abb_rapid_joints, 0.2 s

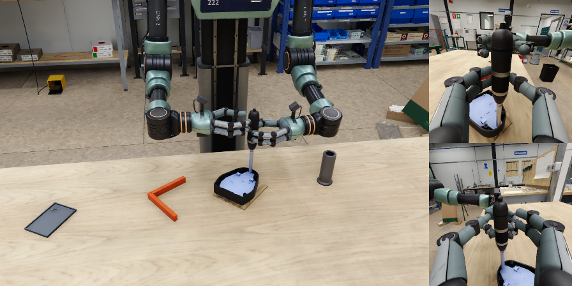R joints 2 4 84 95 -88 -3, 435 -32 223, 4 100 0, 100 -4 -1, 52, tips 0 -35 146, 12 34 147, -12 33 147. L joints 2 0 78 89 -85 -10, 435 2 178, 9 -100 -3, -100 -9 1, 24, tips 0 21 145, 12 -21 145, -12 -20 146. Torso joints 802. Base. Camera 1352 -246 720, -84 12 -52, 14 99 0
T_ROB_R: MoveAbsJ [2.0,4.2,84.3,94.5,-88.1,-3.2], vmax, fine, tool0;
T_ROB_R: g_MoveTo 51.6;
T_ROB_R: Set_thumb [0.0,-35.0,145.9];
T_ROB_R: Set_index [11.5,34.1,147.0];
T_ROB_R: Set_middle [-11.5,33.4,146.7];
T_ROB_L: MoveAbsJ [1.7,-0.3,77.8,89.3,-85.0,-10.0], vmax, fine, tool0;
T_ROB_L: g_MoveTo 24.4;
T_ROB_L: Set_thumb [0.0,21.0,145.1];
T_ROB_L: Set_index [11.5,-20.7,145.4];
T_ROB_L: Set_middle [-11.5,-20.3,146.0];
Set_torso [802.2];
Set_base [0.0,0.0,0.0];

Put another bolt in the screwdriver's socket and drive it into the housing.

T_ROB_R: MoveAbsJ [2.0,3.9,84.3,94.2,-88.1,-3.1], vmax, fine, tool0;
T_ROB_R: g_MoveTo 51.5;
T_ROB_R: Set_thumb [0.0,-34.5,145.5];
T_ROB_R: Set_index [11.5,34.4,147.0];
T_ROB_R: Set_middle [-11.5,33.8,146.7];
T_ROB_L: MoveAbsJ [1.7,-0.2,77.5,89.2,-84.9,-10.2], vmax, fine, tool0;
T_ROB_L: g_MoveTo 9.8;
T_ROB_L: Set_thumb [0.0,-6.6,132.5];
T_ROB_L: Set_index [11.5,1.1,136.6];
T_ROB_L: Set_middle [-11.5,3.5,136.2];
Set_base [0.0,-0.2,0.0];
